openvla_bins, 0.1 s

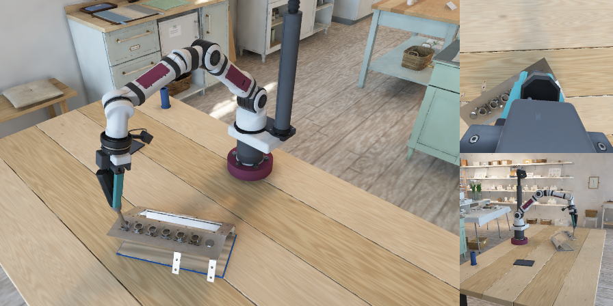R -286 111 892, -19 87 45, -64 -45 62, 28. Camera 850, 0 -81 -59

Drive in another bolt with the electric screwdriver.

129 127 129 126 127 130 0
